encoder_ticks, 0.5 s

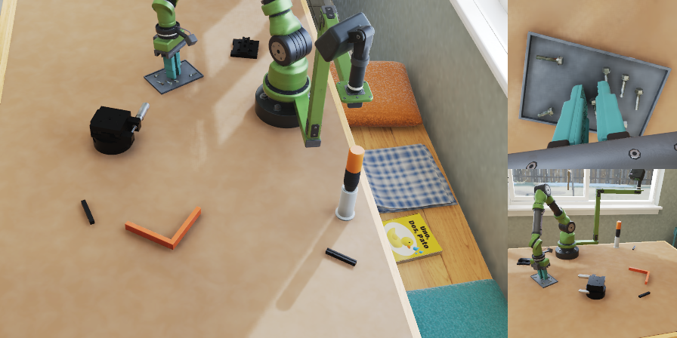R joints 56 32 28 116 -29 50 3, 303 -170 19, -7 13 -99, 57 82 6, 15. Camera 364 1585 1354, -13 -70 -70, -99 14 4
2681,2415,2371,3369,1723,2617,2088,15

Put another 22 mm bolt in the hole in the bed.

2660,2413,2344,3368,1743,2610,2074,15
